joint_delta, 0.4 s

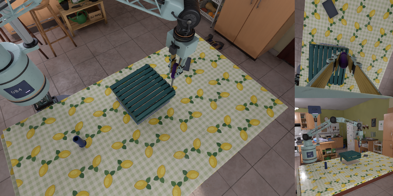R joints -51 59 51 0 70 137, 689 803 338, 0 0 -100, 100 7 0, 30. Torso joints 232. Base. Camera 1076 345 1050, -41 29 -87, 57 82 0

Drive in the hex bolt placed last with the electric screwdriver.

R500501505500494500470
